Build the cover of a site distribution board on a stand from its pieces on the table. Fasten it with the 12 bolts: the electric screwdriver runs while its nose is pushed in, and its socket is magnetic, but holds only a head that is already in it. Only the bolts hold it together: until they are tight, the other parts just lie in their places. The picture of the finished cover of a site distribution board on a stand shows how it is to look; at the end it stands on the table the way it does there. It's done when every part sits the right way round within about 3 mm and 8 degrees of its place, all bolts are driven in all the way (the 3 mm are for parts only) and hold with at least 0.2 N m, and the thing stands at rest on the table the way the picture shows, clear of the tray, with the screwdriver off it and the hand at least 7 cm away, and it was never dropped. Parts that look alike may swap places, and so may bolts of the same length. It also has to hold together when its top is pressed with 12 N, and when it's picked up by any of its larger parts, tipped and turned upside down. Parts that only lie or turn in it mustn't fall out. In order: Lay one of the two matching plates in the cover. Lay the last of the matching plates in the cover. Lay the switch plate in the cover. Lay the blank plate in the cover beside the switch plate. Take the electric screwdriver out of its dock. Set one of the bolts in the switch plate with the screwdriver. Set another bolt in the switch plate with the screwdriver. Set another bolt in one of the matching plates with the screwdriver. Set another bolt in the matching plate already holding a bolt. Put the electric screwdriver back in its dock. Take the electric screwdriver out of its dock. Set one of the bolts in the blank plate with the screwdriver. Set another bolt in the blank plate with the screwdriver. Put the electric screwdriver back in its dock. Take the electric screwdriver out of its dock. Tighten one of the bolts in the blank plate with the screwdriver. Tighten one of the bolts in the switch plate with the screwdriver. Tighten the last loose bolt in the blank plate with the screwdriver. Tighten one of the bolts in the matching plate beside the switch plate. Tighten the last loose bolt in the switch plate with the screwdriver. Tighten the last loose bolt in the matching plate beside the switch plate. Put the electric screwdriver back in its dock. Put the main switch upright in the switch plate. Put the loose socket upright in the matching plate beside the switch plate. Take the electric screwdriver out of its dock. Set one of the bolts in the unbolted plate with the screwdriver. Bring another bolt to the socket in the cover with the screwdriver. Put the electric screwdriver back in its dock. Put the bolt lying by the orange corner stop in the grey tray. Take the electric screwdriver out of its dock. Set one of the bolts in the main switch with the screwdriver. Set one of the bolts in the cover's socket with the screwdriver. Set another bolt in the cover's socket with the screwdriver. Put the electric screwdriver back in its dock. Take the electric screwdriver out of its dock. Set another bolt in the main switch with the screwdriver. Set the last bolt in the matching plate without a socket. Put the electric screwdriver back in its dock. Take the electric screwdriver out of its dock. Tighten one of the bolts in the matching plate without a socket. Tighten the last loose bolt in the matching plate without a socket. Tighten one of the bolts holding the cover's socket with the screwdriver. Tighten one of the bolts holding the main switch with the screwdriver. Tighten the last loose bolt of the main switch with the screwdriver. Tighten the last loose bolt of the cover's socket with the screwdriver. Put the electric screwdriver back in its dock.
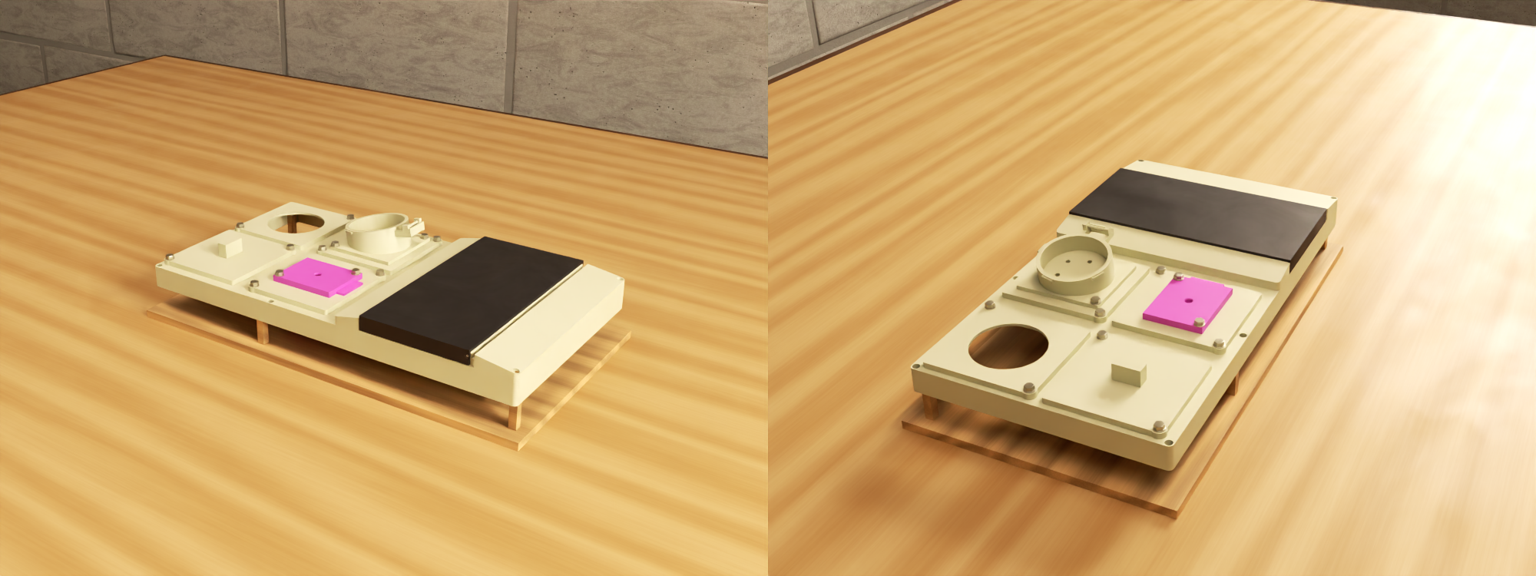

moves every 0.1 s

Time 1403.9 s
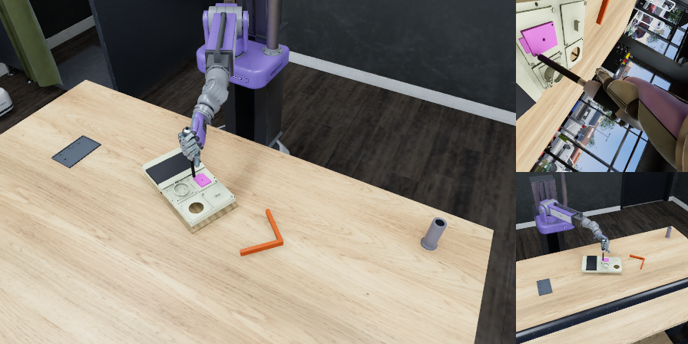C545 R438707477415529457548511413000t565596578i521545587m505537582r489536579l472540575e467687548

R500500501
R500500501
hold
hold
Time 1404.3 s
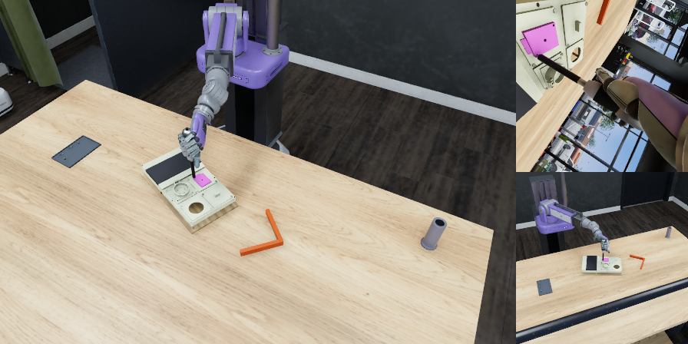C545 R438708477415529457548511413000t565596578i521545587m505537582r489536579l472540575e467687548

R500500502
hold
hold
R499500501
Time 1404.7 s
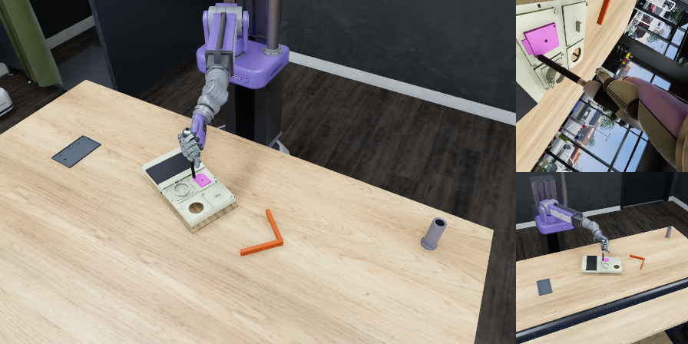C545 R438708478415529457548511413000t565596578i521545587m505537582r489536579l472540574e467688548

R499500501
hold
R500500501
hold
Rl501499498
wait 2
R499501500
R498502500
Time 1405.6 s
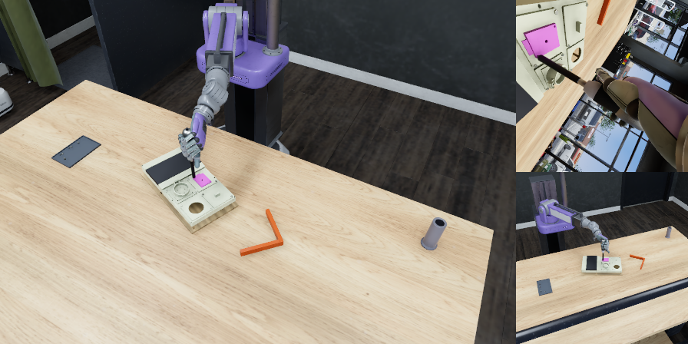C545 R438709477415530457548511413000t565596579i521545587m505537582r489536579l473540574e466688548

R498503500i500498496m500499495
R498504500
hold
R498502501r500499496
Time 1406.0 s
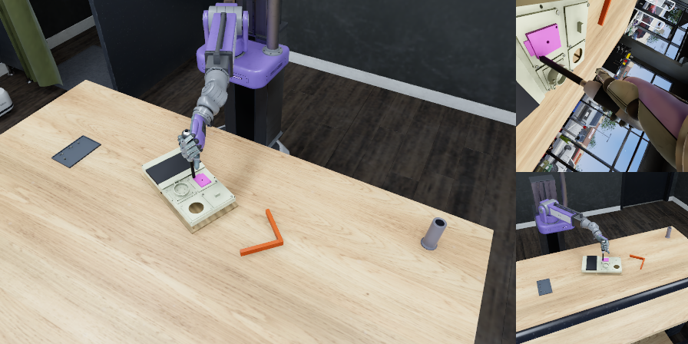C545 R437710477415531457548511413000t565596579i521545587m505537582r489536579l473540574e466688547

hold
hold
hold
hold
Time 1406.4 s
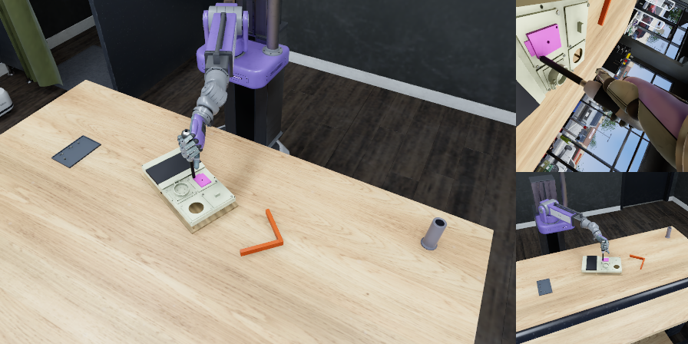C545 R437710477415531457548511413000t565596579i521545587m505537582r489535578l473540574e466688548

hold
hold
hold
hold
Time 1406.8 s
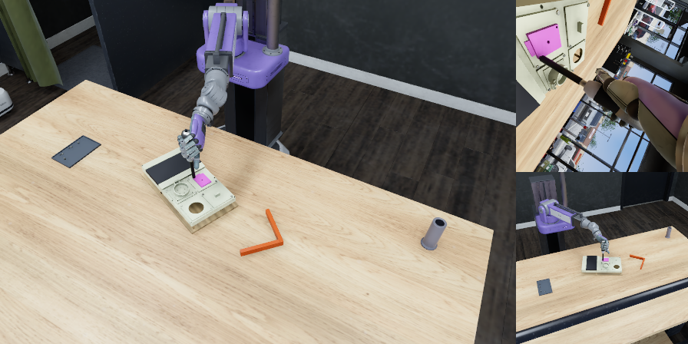C545 R437710477415531457548511413000t565596579i521545587m505537582r489535578l473540574e466688548

hold
hold
hold
hold
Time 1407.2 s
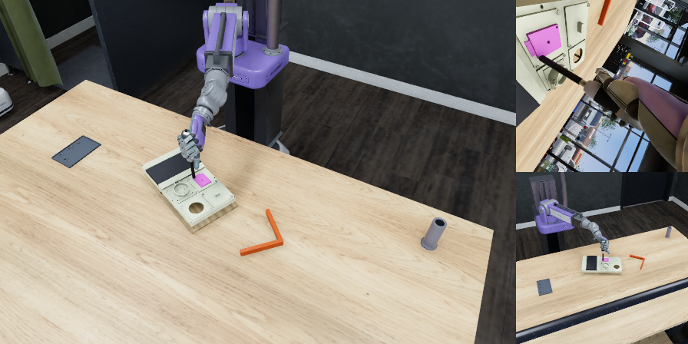C545 R437710477415531457548511413000t565596579i521545587m505537582r489535578l473540574e466688548

hold
R499500501
R500498501
R500498502
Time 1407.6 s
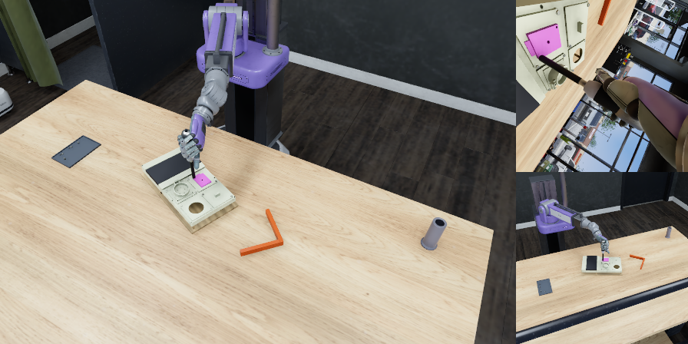C545 R437710477415531457548511413000t565596579i521545587m505537582r489535578l473540574e466688548

hold
hold
hold
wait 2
R500501501
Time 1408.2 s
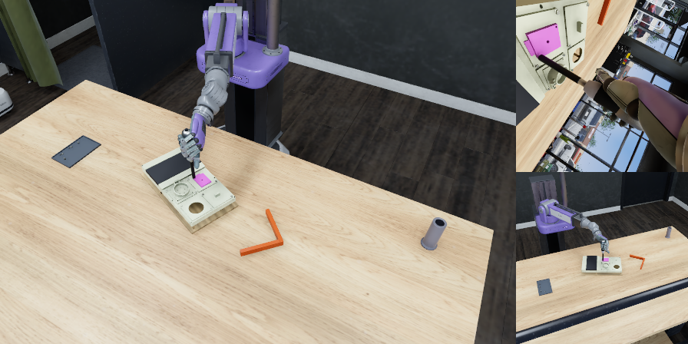C545 R437709478415530457548511413000t565596579i521545587m505537582r489535578l473540574e466688548

hold
R500500501
R499499501499500499500
R494500503498500496500
